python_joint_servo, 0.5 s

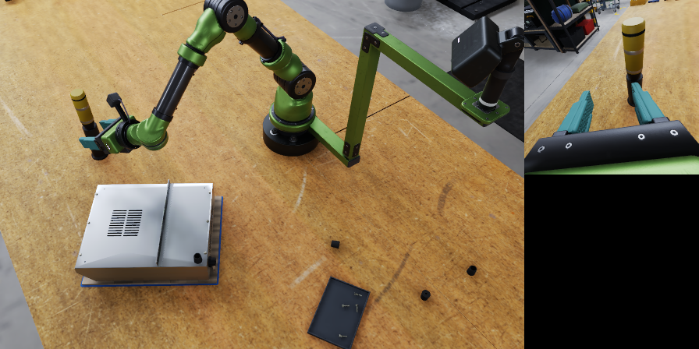R joints 4 32 11 106 -112 72 -67, 507 -146 167, 42 -81 -41, -89 -45 -3, 62. Camera 634 804 997, -36 -55 -75, -83 56 -1
arm.servo_j([0.077, 0.558, 0.185, 1.844, -1.954, 1.256, -1.162])
arm.gripper.move(0.062)

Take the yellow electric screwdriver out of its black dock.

arm.servo_j([0.145, 0.563, 0.126, 1.857, -1.948, 1.228, -1.155])
